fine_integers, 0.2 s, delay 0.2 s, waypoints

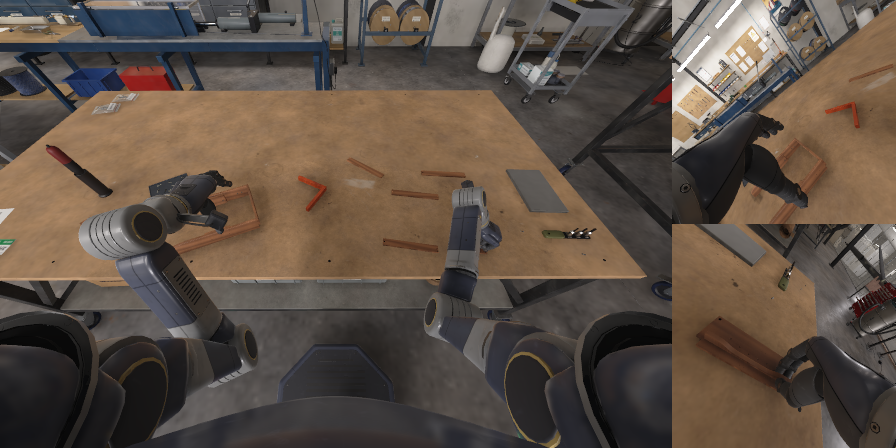R 481 -458 20, 0 0 -100, -19 -98 0, 1, tips 16 42 122, 23 58 124, 6 59 124, -10 42 56, -22 42 51. L 448 270 254, 34 0 -94, -94 0 -34, 96, tips 15 12 123, 21 -106 124, 4 -106 125, -13 -107 122, -28 -104 102. Base. Head 0 55. Camera 105 0 667, 57 0 -82, 0 -100 0
48064,-45825,1999,-31238,2969,-33,136,1581,4192,12158,2290,5798,12440,589,5858,12379,-1005,4224,5603,-2177,4170,5080,44837,26952,25379,-20337,20365,-3569,9600,1503,1198,12309,2110,-10566,12424,401,-10619,12530,-1256,-10690,12154,-2816,-10436,10223,0,0,0,-14,9582

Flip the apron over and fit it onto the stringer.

48059,-45751,2786,-31218,2958,-36,0,1787,6116,11246,2130,4735,12019,540,4806,11921,-1025,4347,5556,-2140,4170,5072,44845,26937,25382,-20339,20362,-3577,9600,1501,1198,12309,2112,-10565,12424,401,-10619,12530,-1257,-10691,12154,-2816,-10436,10223,-13,-54,0,-72,9609
